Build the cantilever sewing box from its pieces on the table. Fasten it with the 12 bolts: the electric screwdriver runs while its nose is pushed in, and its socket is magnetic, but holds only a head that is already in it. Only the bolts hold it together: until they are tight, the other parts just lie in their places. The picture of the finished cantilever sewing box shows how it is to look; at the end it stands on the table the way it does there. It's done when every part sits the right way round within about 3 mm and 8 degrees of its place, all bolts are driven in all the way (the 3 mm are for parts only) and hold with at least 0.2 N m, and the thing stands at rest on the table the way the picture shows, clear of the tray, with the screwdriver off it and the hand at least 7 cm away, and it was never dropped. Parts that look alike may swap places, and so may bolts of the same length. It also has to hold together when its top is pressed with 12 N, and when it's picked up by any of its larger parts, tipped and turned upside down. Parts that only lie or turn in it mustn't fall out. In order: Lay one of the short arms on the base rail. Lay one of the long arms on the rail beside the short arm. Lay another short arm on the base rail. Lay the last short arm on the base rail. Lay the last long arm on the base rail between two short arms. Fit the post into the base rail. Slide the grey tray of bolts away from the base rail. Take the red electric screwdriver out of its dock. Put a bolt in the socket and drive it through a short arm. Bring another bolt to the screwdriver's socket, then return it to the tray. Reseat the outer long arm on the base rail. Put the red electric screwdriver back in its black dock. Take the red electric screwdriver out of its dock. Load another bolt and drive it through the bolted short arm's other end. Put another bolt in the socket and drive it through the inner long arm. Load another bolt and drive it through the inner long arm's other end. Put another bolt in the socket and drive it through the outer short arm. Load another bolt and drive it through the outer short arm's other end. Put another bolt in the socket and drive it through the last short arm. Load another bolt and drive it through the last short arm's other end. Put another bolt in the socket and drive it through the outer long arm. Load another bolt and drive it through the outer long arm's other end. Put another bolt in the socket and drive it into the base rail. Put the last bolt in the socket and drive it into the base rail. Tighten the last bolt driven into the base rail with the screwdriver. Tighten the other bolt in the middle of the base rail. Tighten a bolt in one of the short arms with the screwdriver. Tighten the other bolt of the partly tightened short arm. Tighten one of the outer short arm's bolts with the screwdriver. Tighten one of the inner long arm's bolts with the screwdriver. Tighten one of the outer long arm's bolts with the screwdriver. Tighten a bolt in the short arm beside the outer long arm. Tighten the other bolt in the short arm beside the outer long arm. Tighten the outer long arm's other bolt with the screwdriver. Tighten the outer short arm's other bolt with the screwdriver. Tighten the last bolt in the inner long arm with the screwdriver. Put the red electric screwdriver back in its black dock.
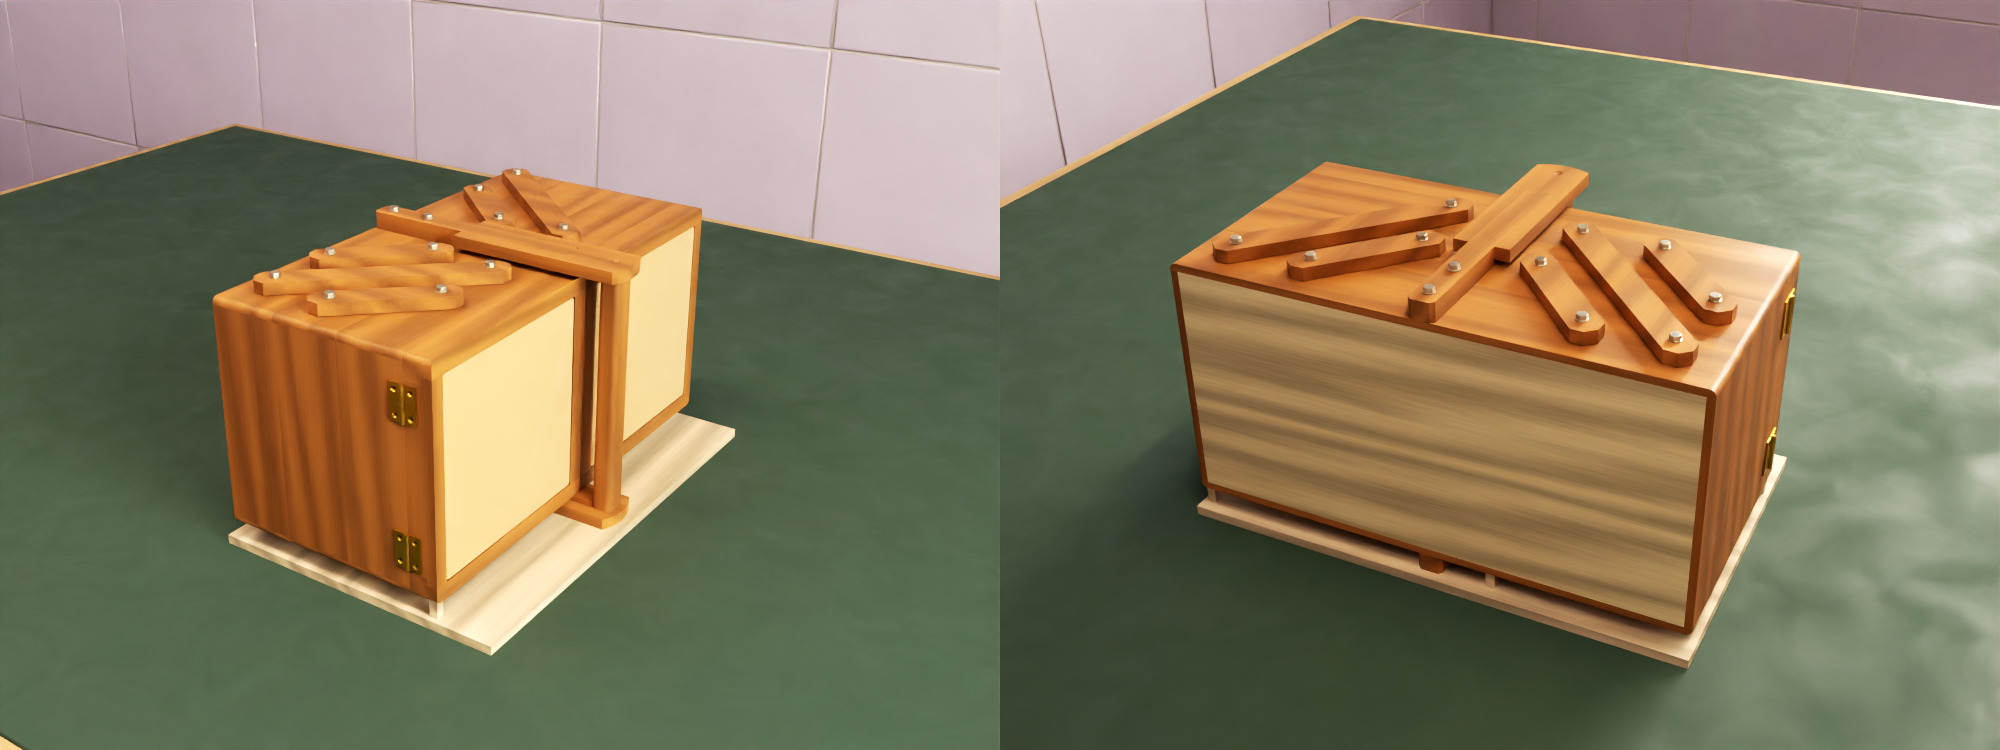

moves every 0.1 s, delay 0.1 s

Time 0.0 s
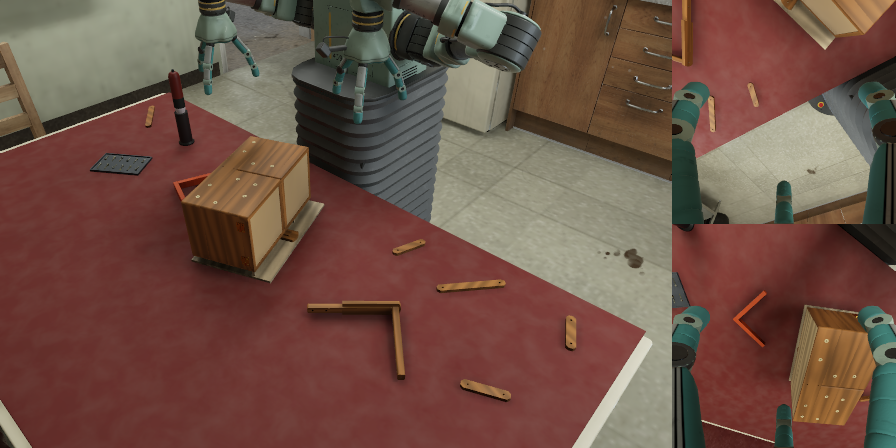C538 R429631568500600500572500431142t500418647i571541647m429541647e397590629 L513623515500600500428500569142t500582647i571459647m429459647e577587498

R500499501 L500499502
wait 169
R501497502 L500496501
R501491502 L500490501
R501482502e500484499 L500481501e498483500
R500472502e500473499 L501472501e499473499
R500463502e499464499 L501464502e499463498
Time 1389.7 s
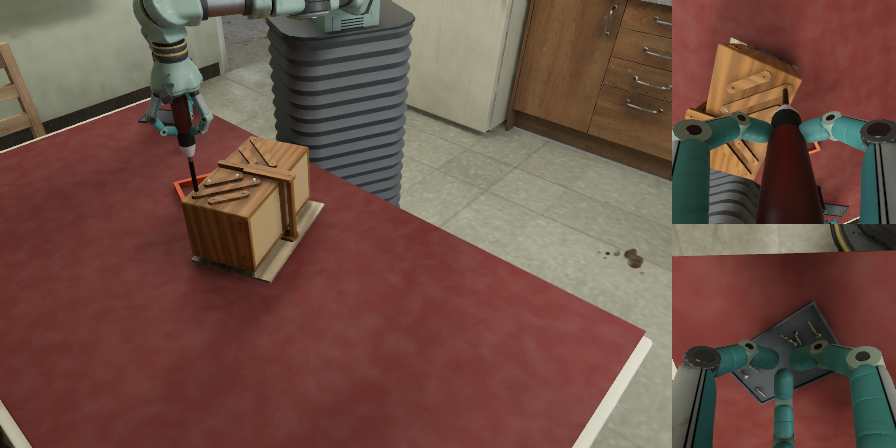C538 R362699675497599510526511404012t500486633i512507633m488507633e389626733 L424629491500600499414500448026t500523632i518491632m482491632e484573529

R500525507
R501520503t500501500m501500500
R500515500
R500512500t500502500i498499500m502499500
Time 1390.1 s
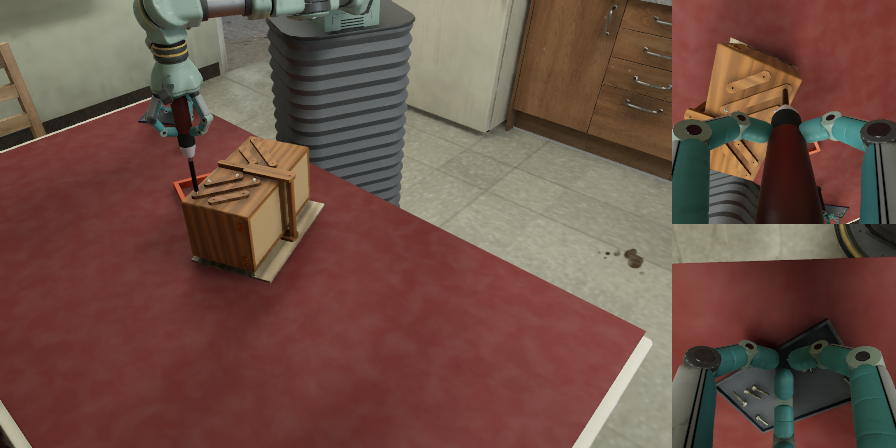C538 R362707678497599510526511404011t500486633i512507633m488507633e391631734 L423629491500600499414500448026t500523632i518491632m482491632e484574529

R500508500t500502498i497498498m503498498
R501506501t500503498i494497496m505497496 L501502501
Rt500504499i493496495m507496495
R502504500t500503500
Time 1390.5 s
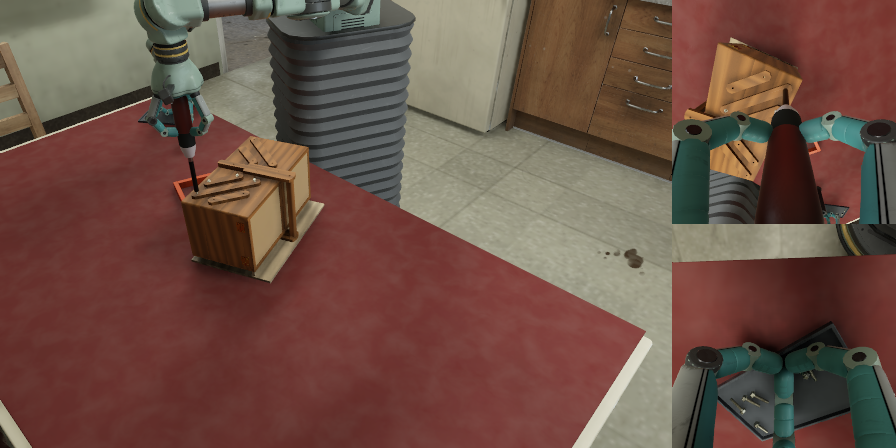C538 R362709678496599510525511404001t500491628i507504630m492504630e392632734 L424629491500600499414499448026t500523632i518491632m482491632e484574529

R502504499t500500502i498499499m502499499
R502501500t500499503i499500500m501500500
L501502502
hold
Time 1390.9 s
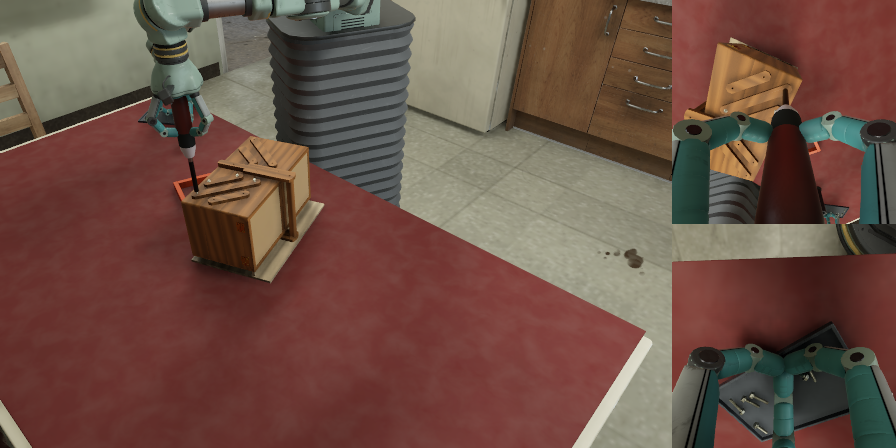C538 R362709678496599510526511404001t500492628i507504630m492504630e392632734 L424629491500600499414500448026t500523632i518491632m482491632e484574529

hold
R502502500i498499499 L501502501
Rm502499499
R501504500
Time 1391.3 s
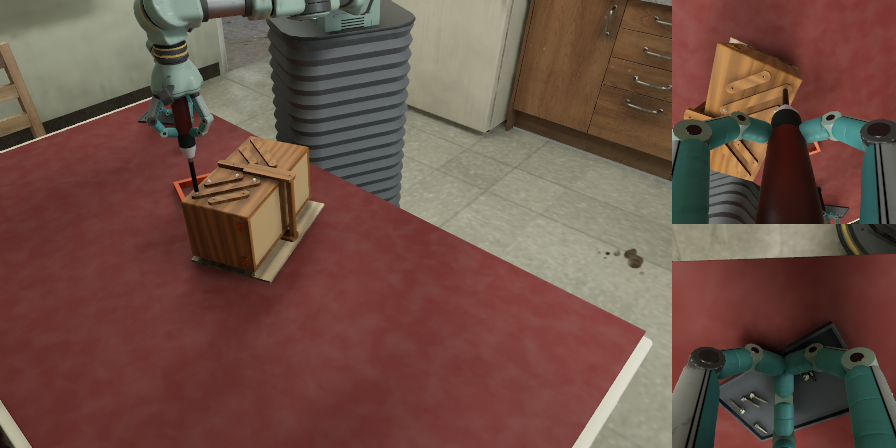C538 R362709678496599510526511404001t500492629i507504630m492504630e392632734 L424630491500600499414500448026t500523632i518491632m482491632e484574529

R500499501t500500502 L501498501
hold
hold
hold
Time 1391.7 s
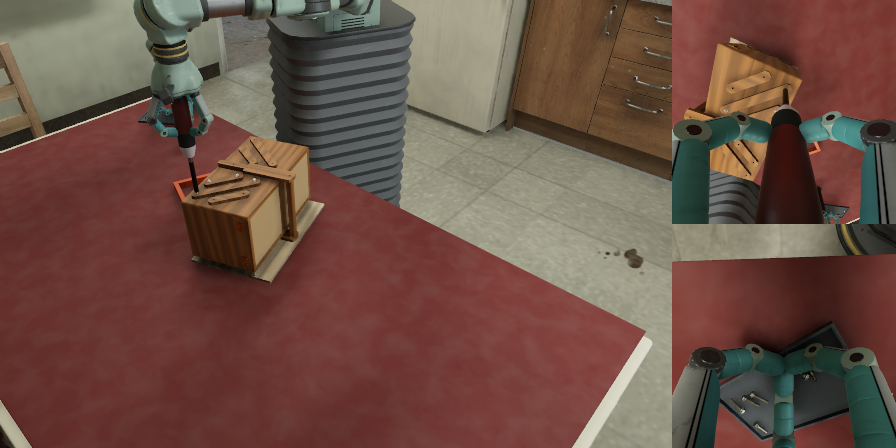C538 R361709678497599510526511404000t500492629i507504631m493504631e392632734 L424629491500600499414500448026t500523632i518491632m482491632e484574529

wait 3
Rt500500501
hold
R501500500
R502503500 L501503501
R503504500 L501505501
R503501500
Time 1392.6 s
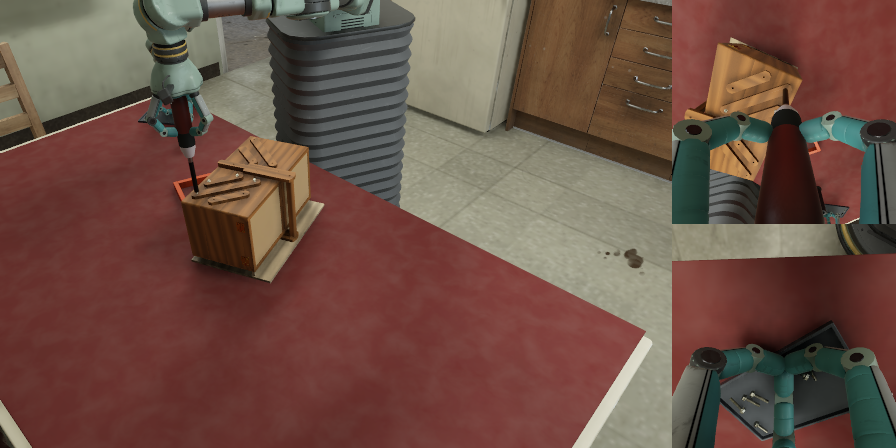C538 R361709678496599510526511404000t500492629i507504631m493504631e392632734 L424629491500600499414500448026t500523632i518491632m482491632e484573529

R503496500 L501504501
R503490500 L501504501
R502484501
R501480501i498498499
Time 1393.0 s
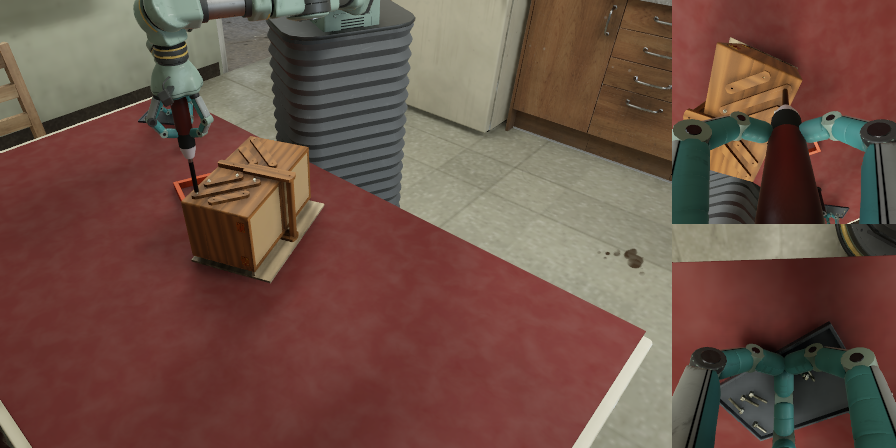C538 R362709678497599510526511404001t500492630i507504631m493504631e392632734 L423630491500600499414500448026t500523632i518491632m482491632e484574529

R501479501
R501485500m503499499
Ri497499499
Rt500501500
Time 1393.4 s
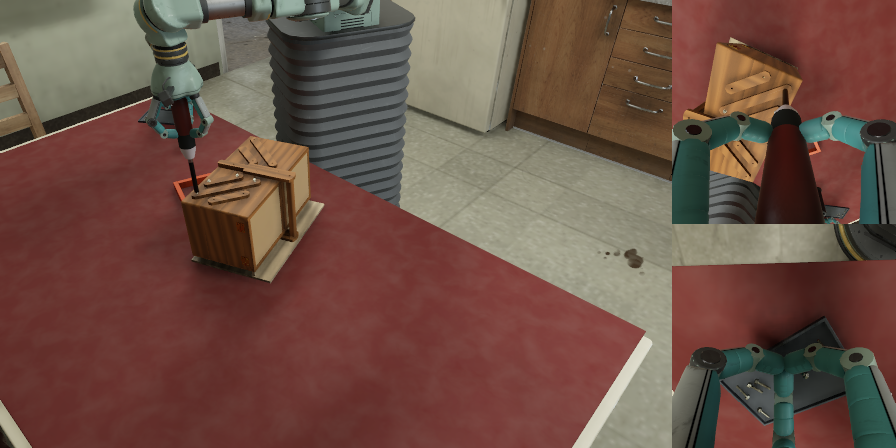C538 R362703678496599510526511404000t500492630i507504631m493504631e391629735 L423630491500600499414500448026t500523632i518491632m482491632e484574529

Rm503499498
Ri497498498
hold
Rt500501500 L502501501
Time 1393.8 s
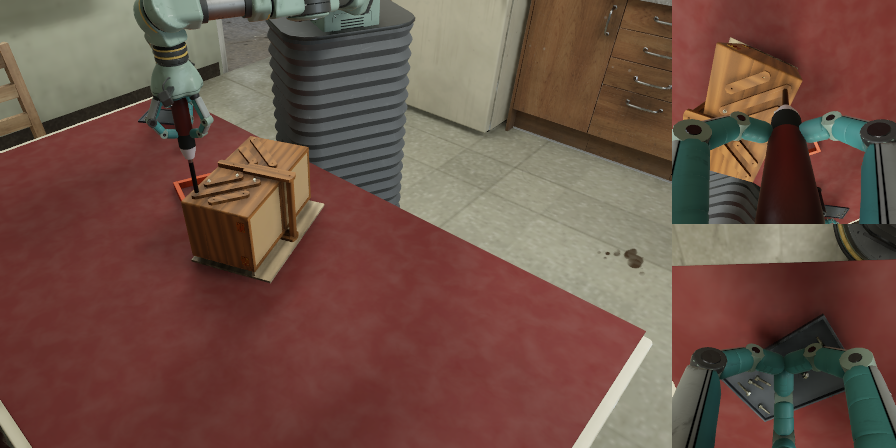C538 R362702678497599510526511404000t500492630i507504631m493504631e391629735 L423630491500600499414500448026t500523632i518491632m482491632e484574529

L502500501
L502498501
L501497501
Rm503498498
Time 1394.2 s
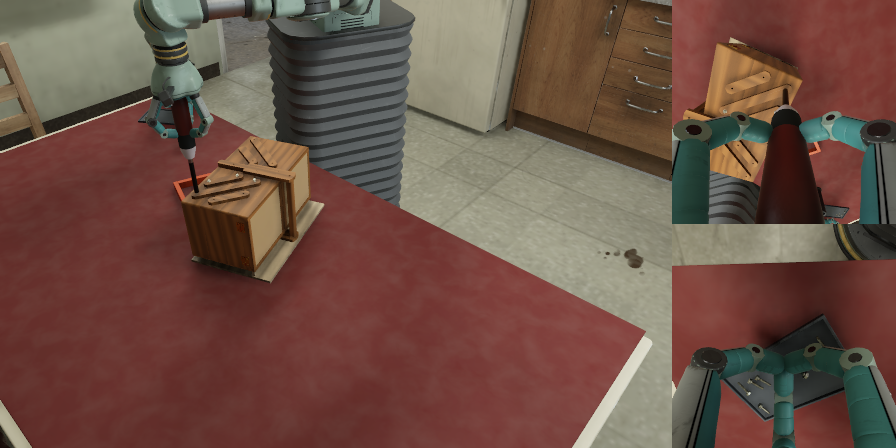C538 R362702677497599510526511404000t500492631i507504631m493504631e391629735 L424630491500600499414500448026t500523632i518491632m482491632e484574529

hold
hold
Rt500502500
hold
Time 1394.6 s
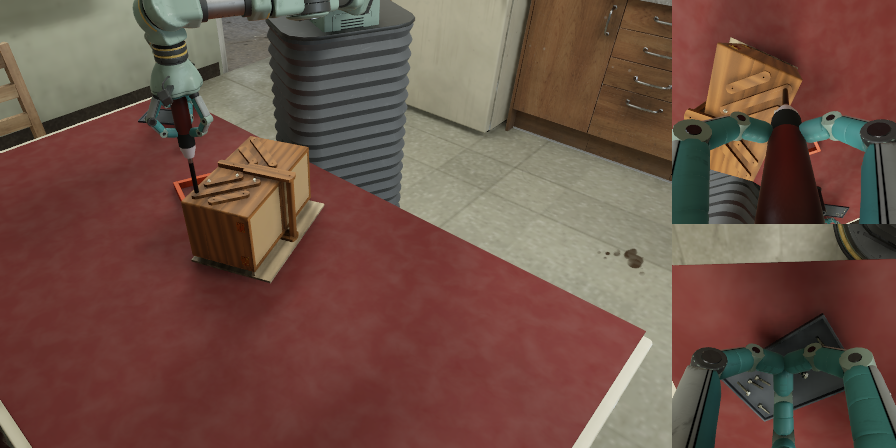C538 R362702677497599510526511404000t500492631i507504632m493504632e391629735 L423630491501600499414500448026t500523632i518491632m482491632e484574529

hold
Ri496498498m504498498
hold
hold
Rt500502499
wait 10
Li481512485
hold
hold
hold
hold
Lt500485490
hold
hold
R501497501
R501491501 L501496502
R502484499500500499500 L501491502
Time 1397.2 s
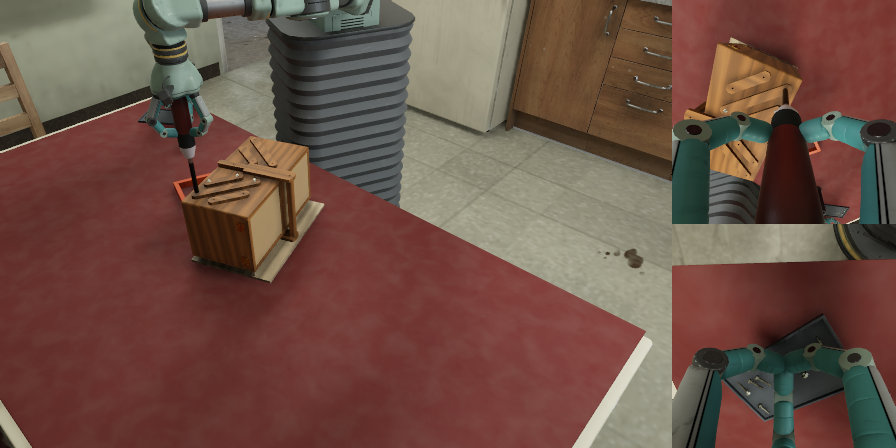C538 R362702677497599510526511404000t500493631i507504632m493504632e391629735 L423629491501600499414500448026t500523632i518491632m482491632e484574529

R506478492498498495500 L500482505
R512474484496495491500 L498474510
R520474474493492486500 L492473526m517510487
R525475466492489482500 L485479541499500501500
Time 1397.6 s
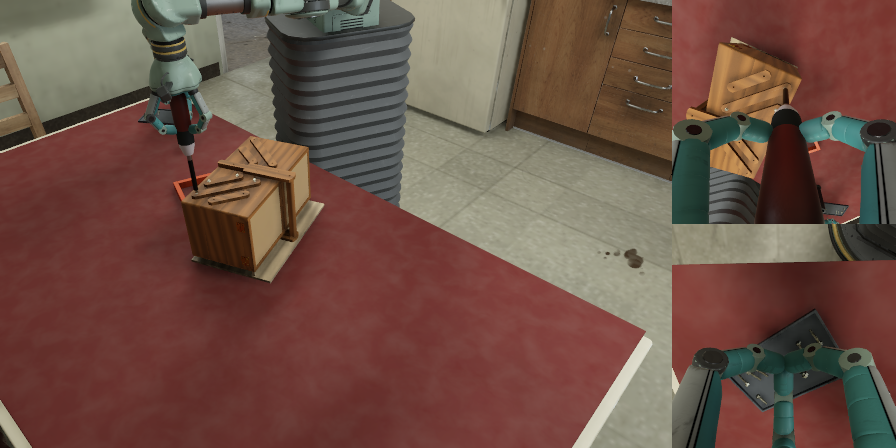C538 R363697675500600509527509404000t500493631i507504632m493504632e390626735 L423627492501600499414500448026t500523632i518491632m482492632e484572529

R528477461490488480500 L480488555
R528478458489488479500 L477494561
R530480457487488479500 L477499565
R531480456486489479500 L478501567
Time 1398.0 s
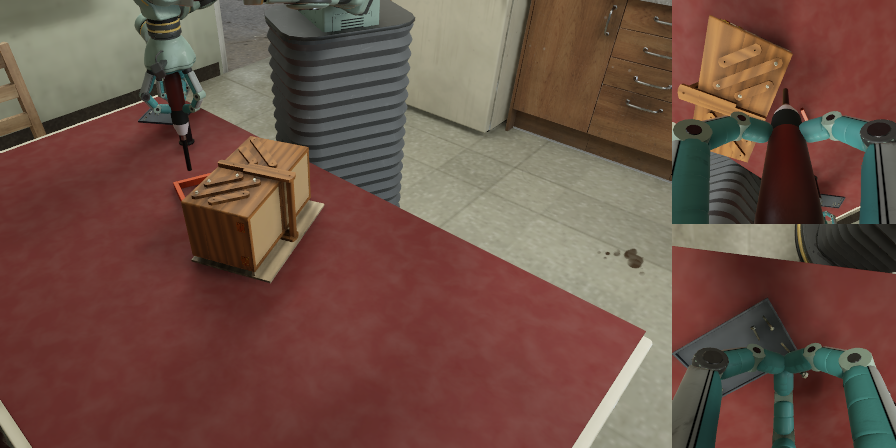C538 R371691664518598501538494408000t500493631i507504632m493504632e388624729 L418622505500600498414499448026t500523632i518491632m482491632e485569530

R532482456485490480500 L481501569
R532482456484491480500 L483501570501500501500
R531483456483491481500 L485501570
R529483455481492482500 L486501570
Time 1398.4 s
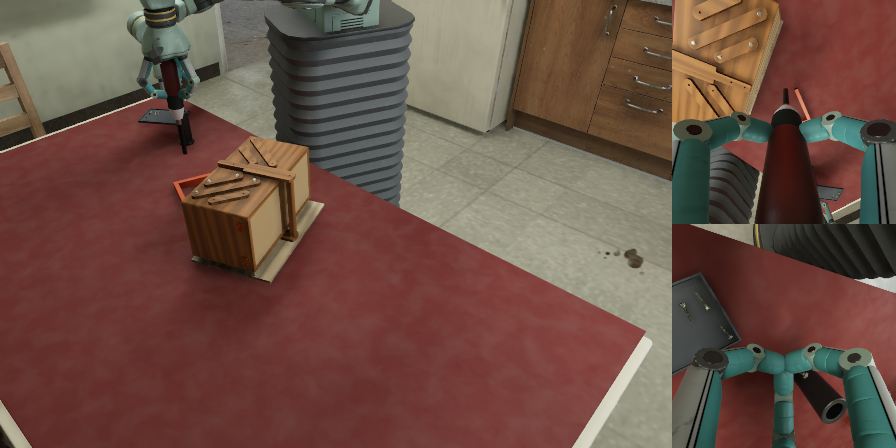C538 R380685650538592490545472415000t500493631i507504632m493504632e387626720 L412623524500600498414499448026t500523632i518491632m482491632e483569531

R528483454480493482500 L488502570
R528482453479494483500 L490503570
R528482452479496484500 L493502571
R528483451478497485500 L495501571
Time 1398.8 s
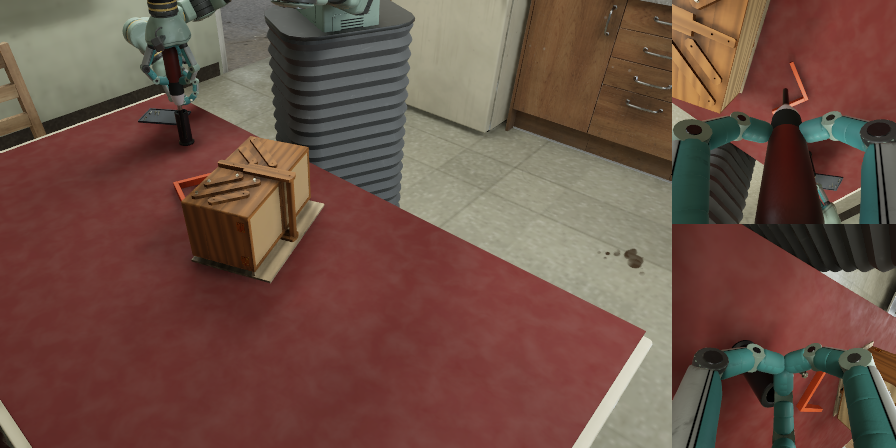C538 R390680634558578475543445428000t500493631i507504632m493504632e389631710 L408625547499600498414498448026t500523632i518491632m482491632e477569533

R527484451477498485500 L498501572
R527486451476499486500 L500502572
R525490451476501487500 L503503572
R523495450476503488500 L505503571
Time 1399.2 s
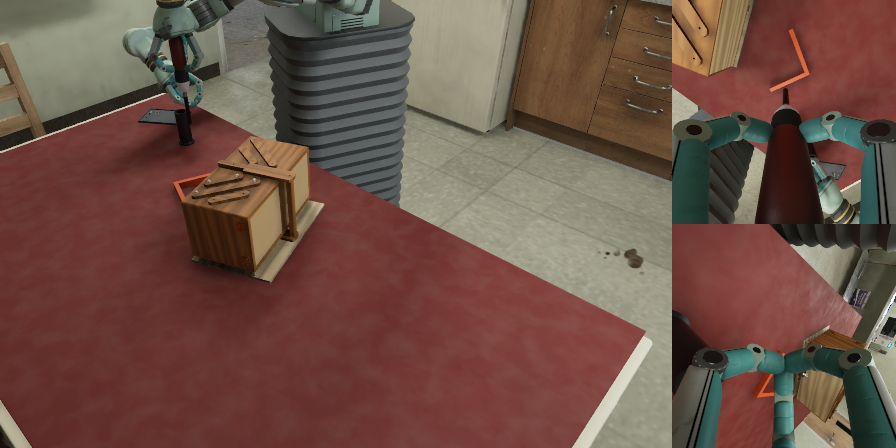C538 R397675620568563462536427442000t500493631i507504632m493504632e392636704 L407626565499600498414498448026t500523632i518491632m482491632e471569536

R522500449476504489500 L507505565
R521504449475505489500m504498497 L508506555
R520507449475507490500 L507509538
R519509450476509491500 L504510522
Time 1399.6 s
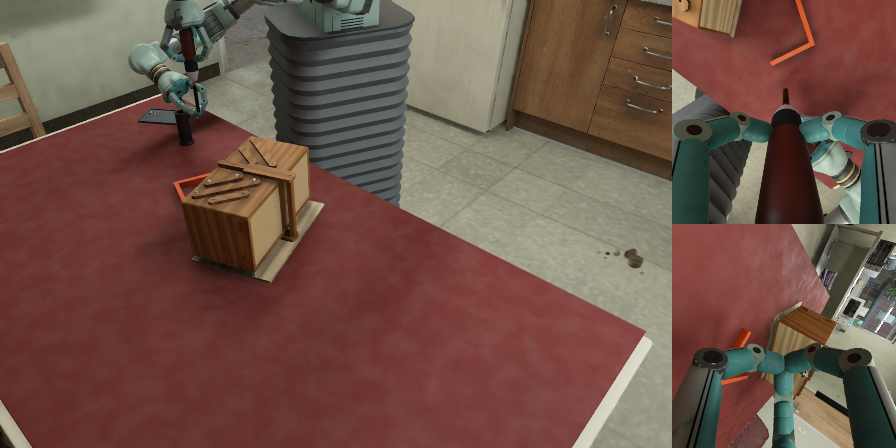C538 R403674604573544447525411462000t500493631i507504632m493504632e398644695 L408628585499600498414498448026t500523632i518491632m482491632e463569541

R516509456479509493500
R513507464483508495500 L501504504
R509504477489505497500
hold
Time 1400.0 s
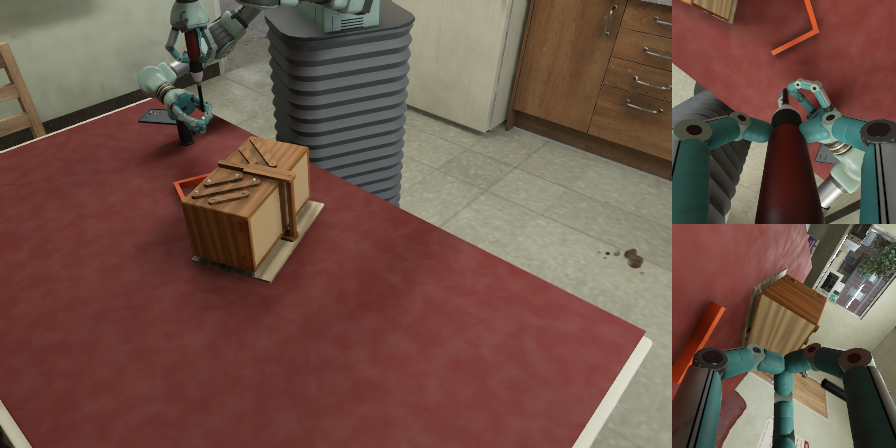C538 R408677589571524434516403482000t500493631i507504632m493504632e407651685 L409631590499600499414499448026t500523632i518491632m482491632e460571542

hold
hold
hold
hold
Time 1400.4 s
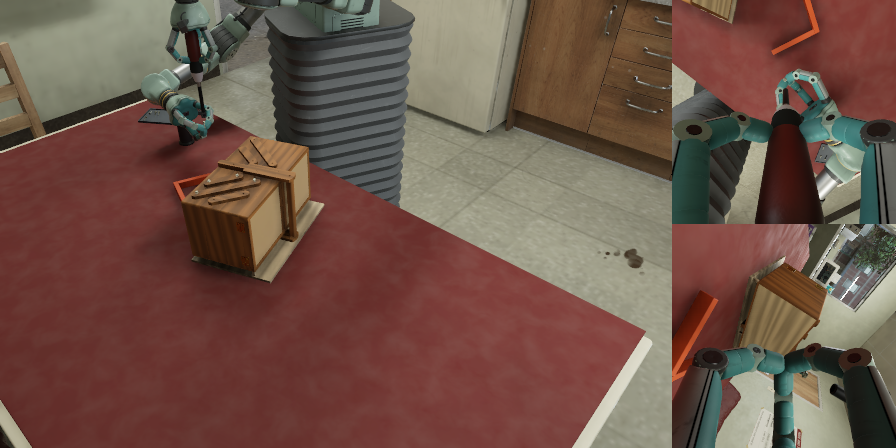C538 R409677586570520431514402486000t500493631i507504632m493504632e409652683 L409631590499600499414499448026t500523632i518491632m482491632e460571542

hold
Lm517511487
hold
hold
hold
hold
hold
hold
hold
hold
hold
hold
hold
hold
hold
hold
hold
hold
hold
hold
hold
hold
hold
hold
hold
hold
hold
hold
hold
hold
hold
hold
hold
hold
hold
hold
hold
hold
hold
hold
hold
hold
hold
hold
hold
hold
hold
hold
hold
hold
hold
hold
hold
hold
hold
hold
hold
hold
hold
hold
hold
hold
hold
hold
hold
hold
hold
hold
Li481511485
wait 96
Lm518511486
Li482512484
hold
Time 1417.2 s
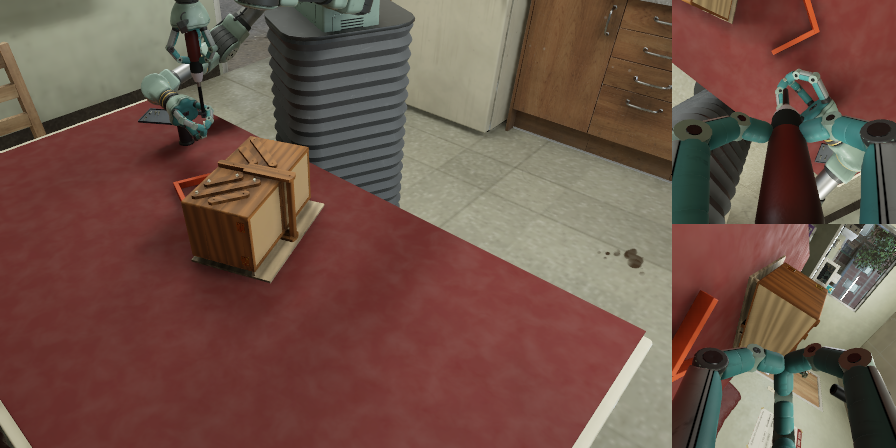C538 R409677586570520431514402486000t500493631i507504632m493504632e409652683 L409631590499600499414499448026t500523632i518491632m482492632e460571542

hold
hold
hold
hold
hold
hold
hold
hold
hold
hold
hold
Lm517511486
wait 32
Li481511484
hold
hold
hold
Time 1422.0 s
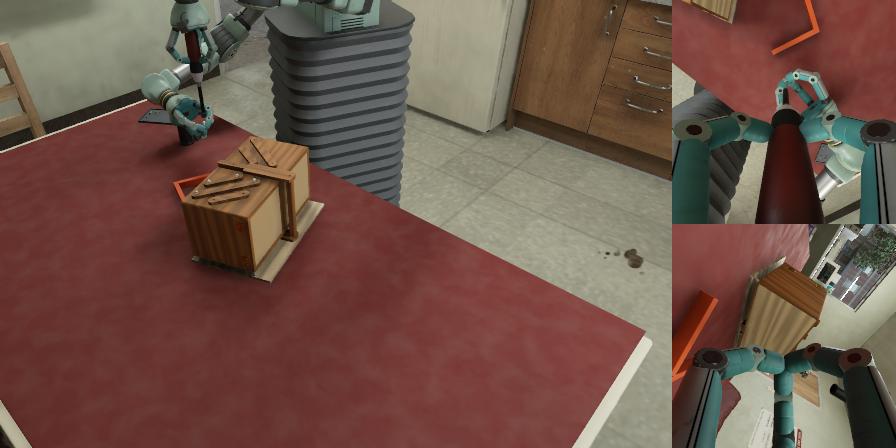C538 R409677586570520431514402486000t500493631i507504632m493504632e409652683 L409631590499600499414499448026t500523632i518491632m482492632e460571542

hold
hold
hold
hold
hold
hold
hold
hold
hold
hold
hold
hold
hold
hold
hold
hold
hold
hold
hold
hold
hold
hold
hold
hold
hold
hold
hold
hold
Li481511485
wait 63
Lt500485491
hold
hold
hold
hold
hold
hold
hold
hold
hold
hold
hold
hold
hold
hold
hold
hold
hold
hold
hold
hold
hold
hold
hold
hold
hold
hold
hold
hold
hold
hold
hold
hold
hold
hold
hold
hold
hold
hold
hold
hold
hold
Li482511485
hold
hold
hold
hold
hold
hold
hold
hold
hold
hold
hold
hold
hold
hold
hold
hold
hold
L501497501500499500500
L501500499500488500500
L501504496500473500500
L501506493500462500500
L501507492500458500500
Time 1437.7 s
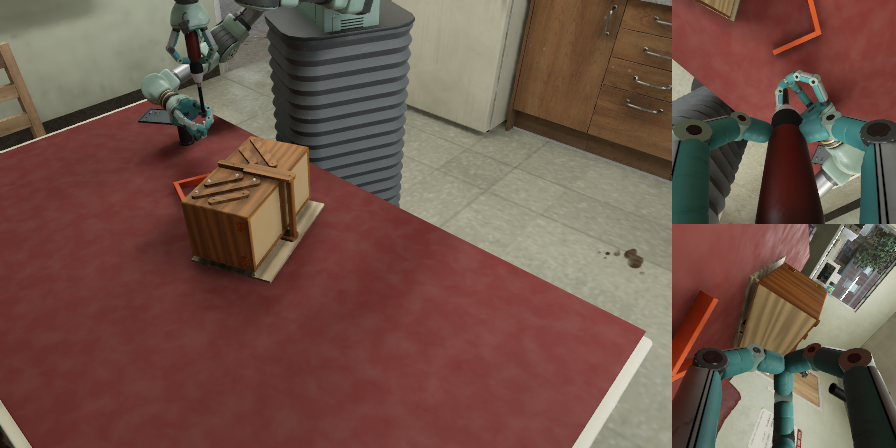C538 R409677586570520431514402486000t500493631i507504632m493504632e409652683 L409631590499600499419499441026t500523632i518491632m482492632e460572542

L501506493500465500500
L501505496500474500500
L501503499500485500500
hold
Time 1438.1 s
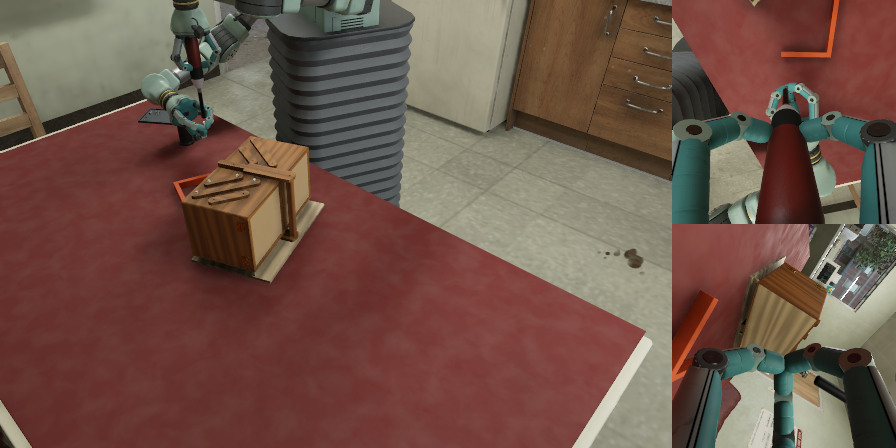C538 R409677586570520431514402486000t500493631i507504632m493504632e409652683 L409634587500600499447499415026t500523632i518491632m482492632e461576540

hold
hold
L501498502
hold
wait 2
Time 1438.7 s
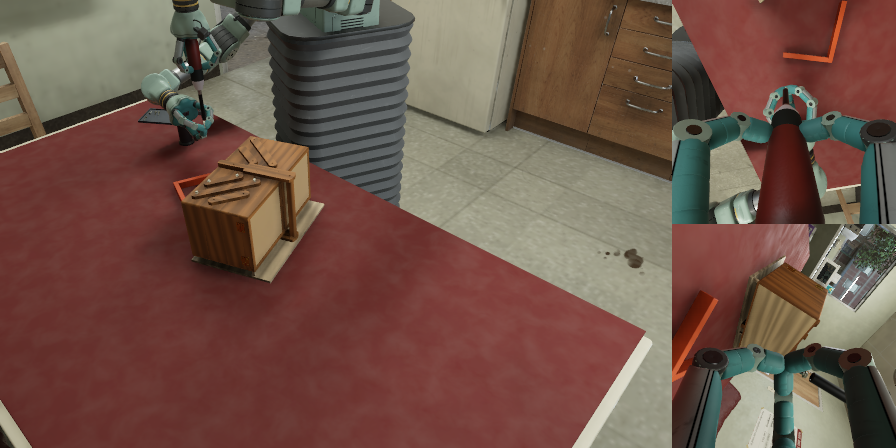C538 R409677586570520431514402486000t500493631i507504632m493504632e409652683 L409635587500600499453499412026t500523632i518491632m482492632e461577540

hold
Lt500485490
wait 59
Lm518511485
hold
hold
hold
hold
hold
hold
hold
hold
hold
hold
hold
L500498501
hold
hold
L500499502
hold
L501499502
